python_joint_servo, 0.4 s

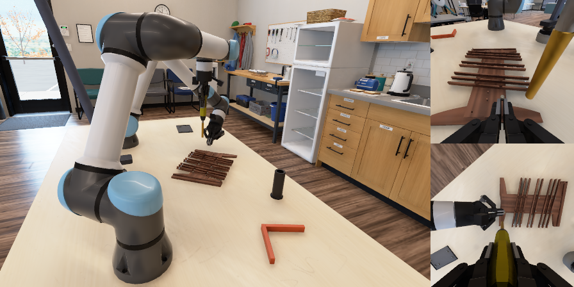R joints 46 28 66 94 89 83, 435 171 270, -1 0 -100, -60 -80 1, 29. L joints -3 25 109 90 53 31, 471 162 67, -52 -64 -57, -77 64 0, 3. Camera 39 -926 521, 36 85 -37, 92 -38 3
right.servo_j([0.807, 0.483, 1.161, 1.636, 1.555, 1.448])
right.gripper.move(0.029)
left.servo_j([-0.054, 0.437, 1.909, 1.567, 0.916, 0.549])
left.gripper.move(0.003)

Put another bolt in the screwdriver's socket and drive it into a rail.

right.servo_j([0.775, 0.570, 1.007, 1.574, 1.555, 1.416])
right.gripper.move(0.019)
left.servo_j([-0.131, 0.462, 1.855, 1.494, 0.979, 0.479])
